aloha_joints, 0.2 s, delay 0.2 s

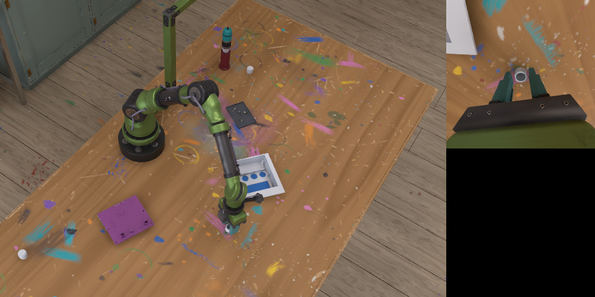R joints -11 46 -35 91 14 62 64, 460 -107 29, 0 -1 -100, 91 -42 0, 35. Camera 841 -889 1657, -29 51 -81, 83 56 6
[-0.195, 0.802, -0.608, 1.590, 0.244, 1.079, 1.119, 0.37]

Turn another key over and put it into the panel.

[-0.189, 0.800, -0.603, 1.591, 0.249, 1.078, 1.112, 0.20]
